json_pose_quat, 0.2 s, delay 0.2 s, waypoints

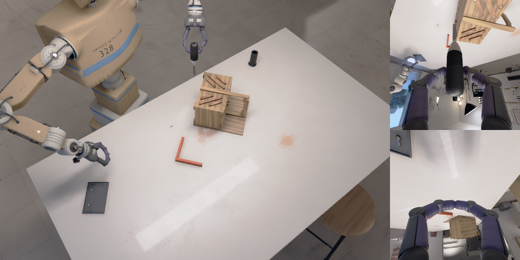R 302 -385 856, 21 50 -84, -81 58 13, 0, tips 0 -7 129, 0 6 130. L 444 125 1150, 31 -54 -78, 86 52 -1, 28, tips 0 22 145, 0 -23 146. Base. Camera 996 -780 2135, -28 47 -84, 85 52 0
{"right": {"position": [0.302, -0.385, 0.856], "rotation": [0.215, -0.422, 0.861, 0.184], "gripper": 0.000, "thumb": [0.000, -0.007, 0.129], "index": [0.000, 0.006, 0.130]}, "left": {"position": [0.444, 0.125, 1.150], "rotation": [0.283, 0.463, 0.823, -0.168], "gripper": 0.028, "thumb": [0.000, 0.022, 0.145], "index": [0.000, -0.023, 0.146]}, "base": [0.000, 0.000, 0.000]}

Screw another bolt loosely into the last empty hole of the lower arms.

{"right": {"position": [0.289, -0.290, 0.886], "rotation": [0.342, -0.412, 0.802, 0.264], "gripper": 0.001, "thumb": [0.000, -0.001, 0.126], "index": [0.000, -0.001, 0.125]}, "left": {"position": [0.417, 0.082, 1.165], "rotation": [0.279, 0.473, 0.818, -0.172], "gripper": 0.014, "thumb": [0.000, -0.005, 0.133], "index": [0.000, 0.018, 0.124]}, "base": [0.000, -0.001, 0.000]}
